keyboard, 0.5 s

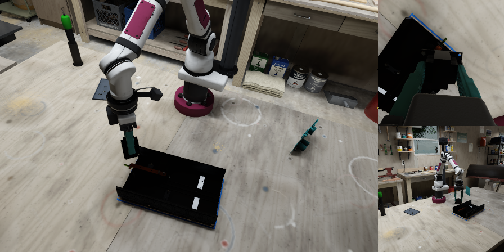R -122 517 421, 0 100 1, -36 -1 93, 42. Camera 1432, 6 72 69, 100 -8 0

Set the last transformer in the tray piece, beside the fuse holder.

> d52 f44 s58 q40 x10
